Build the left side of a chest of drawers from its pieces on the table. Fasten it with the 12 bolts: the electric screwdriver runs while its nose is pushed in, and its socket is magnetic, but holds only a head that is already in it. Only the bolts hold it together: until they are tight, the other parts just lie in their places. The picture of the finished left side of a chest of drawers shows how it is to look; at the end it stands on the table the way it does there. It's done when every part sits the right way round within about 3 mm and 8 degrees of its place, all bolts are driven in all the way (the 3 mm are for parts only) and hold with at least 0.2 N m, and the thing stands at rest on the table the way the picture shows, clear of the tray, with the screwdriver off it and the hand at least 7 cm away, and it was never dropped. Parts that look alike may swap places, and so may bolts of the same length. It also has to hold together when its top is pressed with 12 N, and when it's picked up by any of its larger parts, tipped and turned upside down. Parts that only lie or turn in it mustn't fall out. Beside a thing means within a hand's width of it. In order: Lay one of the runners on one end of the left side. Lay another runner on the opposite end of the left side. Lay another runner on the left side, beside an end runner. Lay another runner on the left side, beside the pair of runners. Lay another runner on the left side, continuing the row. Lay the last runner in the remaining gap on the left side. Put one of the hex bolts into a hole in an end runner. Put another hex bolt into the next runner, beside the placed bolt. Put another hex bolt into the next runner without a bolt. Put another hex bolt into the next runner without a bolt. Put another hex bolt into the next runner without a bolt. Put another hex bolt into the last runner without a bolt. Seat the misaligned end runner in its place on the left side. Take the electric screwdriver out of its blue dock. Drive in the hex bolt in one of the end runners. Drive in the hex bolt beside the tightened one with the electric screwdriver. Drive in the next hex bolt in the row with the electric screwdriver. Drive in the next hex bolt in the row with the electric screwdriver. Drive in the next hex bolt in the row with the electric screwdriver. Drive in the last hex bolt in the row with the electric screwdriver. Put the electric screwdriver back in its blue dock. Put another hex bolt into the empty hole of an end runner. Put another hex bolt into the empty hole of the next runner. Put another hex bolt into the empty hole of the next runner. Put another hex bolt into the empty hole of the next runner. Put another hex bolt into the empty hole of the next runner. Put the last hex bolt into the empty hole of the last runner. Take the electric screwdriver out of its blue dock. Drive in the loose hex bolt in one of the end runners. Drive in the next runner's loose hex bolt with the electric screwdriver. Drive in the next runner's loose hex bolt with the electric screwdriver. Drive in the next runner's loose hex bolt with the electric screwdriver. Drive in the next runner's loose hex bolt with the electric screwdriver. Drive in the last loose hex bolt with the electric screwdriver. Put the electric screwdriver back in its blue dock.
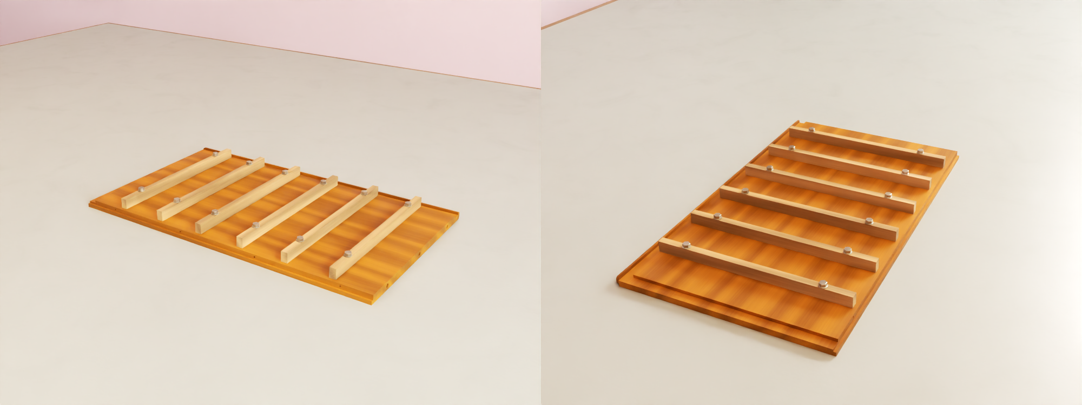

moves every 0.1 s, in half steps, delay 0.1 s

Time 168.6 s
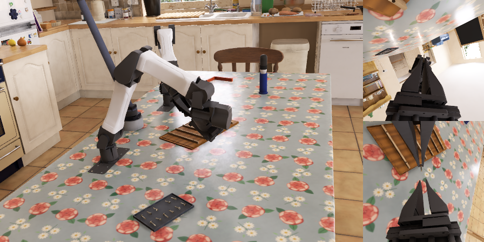C523 R506634550522570568577445532012 L504634561542546422587454520006

R451518479457494489500 L501536508521498532500
R453520489457492489500 L500534515521496532500
R452524493458490491500 L497532520521494532500
R453526495458490491500 L494528524524492534500
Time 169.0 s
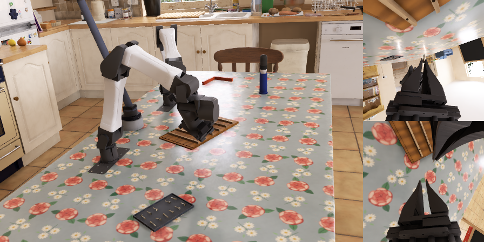C523 R498637545526584548573451547012 L504640563533563430594469516006

R453526490458490491500 L493524526524490534500
R457524485458492491500 L492520529522490534500
R460524481460494490500 L491518532522488534500
R462526480459496488500 L489516532521488532500
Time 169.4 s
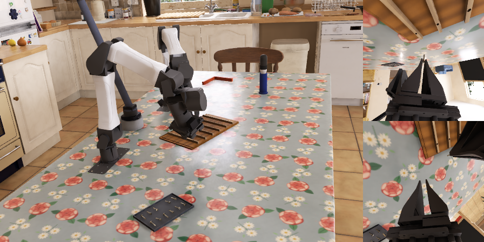C523 R490641543529592526569461561012 L502643568521578441598486518006

R463526482459496488500 L489516526519488527500
R466524485459494488500 L488518518514492520500
R468520491461490489500 L488524507
R472518500465488488500 L486530501504498505500
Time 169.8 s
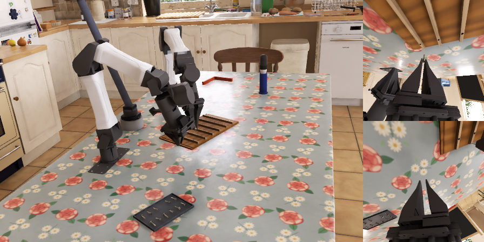C523 R484646540535593502565473571012 L500646572512586451597499522006

R479514506472488489500 L489530500
R486512508479488491500 L489530500
R491508506487492494500 L489530500
R493506505 L487528501
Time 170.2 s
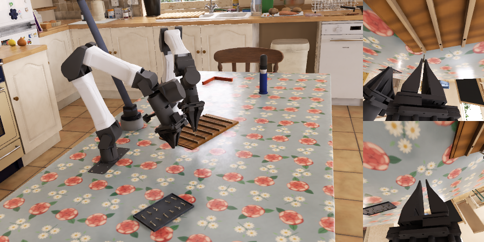C523 R481648542542590490559481578012 L500648571512586451597500524006

R494504502496496500500 L490526502
R496502501
L494520500
hold
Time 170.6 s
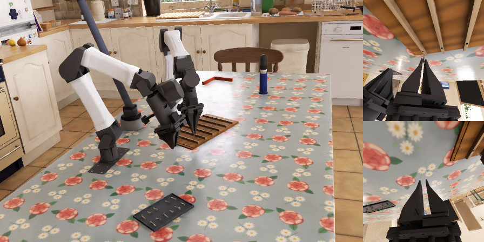C523 R480648542542590489558483579012 L499650572512586451597500523006

hold
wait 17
R502498493498500501518
R505494481497502503500 L494520500
R513488463498504507500 L493522498
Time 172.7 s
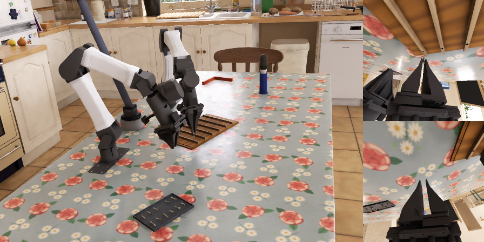C523 R480648542542590489558483580029 L499650572512586451597500523006

R520482441498506512500 L491524499
R522480425499504513500 L491524499
R518480414500504515500 L492522501
R512482405500504517500 L494520500
